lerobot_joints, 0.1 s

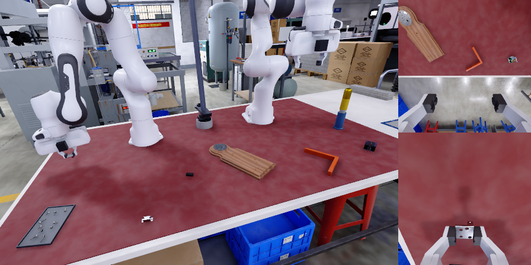R joints -52 8 -15 160 11 15 -85, 189 -695 64, -1 6 -100, -12 99 6, 23. L joints 8 -29 2 138 1 71 9, 450 290 396, 0 0 -100, 0 100 0, 80. Camera 1099 -321 519, -87 22 -44, 28 96 -6
{"right_j1.pos": -51.8, "right_j2.pos": 8.4, "right_j3.pos": -14.7, "right_j4.pos": 160.2, "right_j5.pos": 11.5, "right_j6.pos": 15.2, "right_j7.pos": -84.7, "right_grip.pos": 29, "left_j1.pos": 7.7, "left_j2.pos": -29.1, "left_j3.pos": 2.2, "left_j4.pos": 138.1, "left_j5.pos": 1.1, "left_j6.pos": 71.0, "left_j7.pos": 9.3, "left_grip.pos": 100}

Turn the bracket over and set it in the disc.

{"right_j1.pos": -47.2, "right_j2.pos": 5.5, "right_j3.pos": -13.5, "right_j4.pos": 158.4, "right_j5.pos": 12.9, "right_j6.pos": 26.0, "right_j7.pos": -72.0, "right_grip.pos": 0, "left_j1.pos": 7.7, "left_j2.pos": -29.1, "left_j3.pos": 2.2, "left_j4.pos": 138.1, "left_j5.pos": 1.1, "left_j6.pos": 71.0, "left_j7.pos": 9.2, "left_grip.pos": 100}
